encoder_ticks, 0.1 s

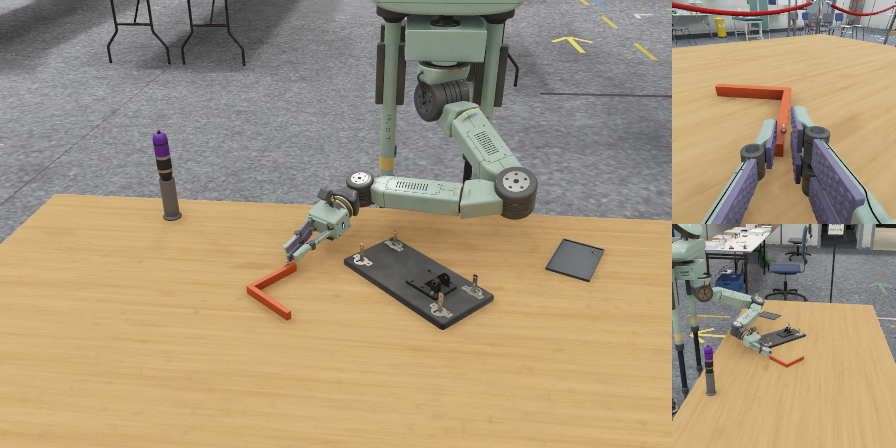R joints -34 72 111 133 12 -69 94, 672 -326 41, 80 -54 -26, -56 -83 1, 13. Torso joints 598. Base. Camera 1839 -107 788, -86 -9 -50, -10 99 -1
1657,2867,3307,3565,2180,1261,3112,13,598,0,0,2048

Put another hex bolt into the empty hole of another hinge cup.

1659,2867,3308,3561,2180,1263,3113,13,598,0,0,2048
